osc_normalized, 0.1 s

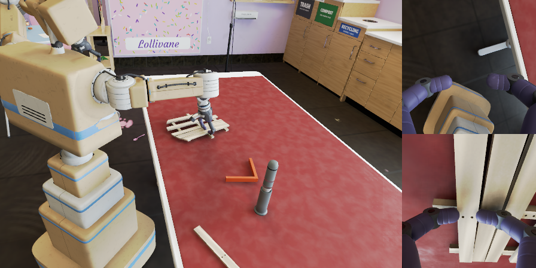R 474 -392 15, 21 -8 -98, 43 90 2, 18, tips 0 -19 131, 0 16 131. L 399 289 236, 42 0 -91, 48 -85 22, 38, tips 0 28 130, 0 -27 131. Base. Camera -557 -874 758, 74 37 -56, 48 -87 6

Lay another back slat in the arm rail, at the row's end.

[0.000, 0.000, 0.000, 0.000, 0.000, 0.000, 0.94, 0.000, -0.025, 0.019, 0.000, 0.044, 0.025, 0.000, 0.000, 0.000, 0.000, 0.000, 0.000, 0.39, 0.000, 0.000, 0.000, 0.000, 0.000, 0.000, 0.000, 0.000, 0.000]
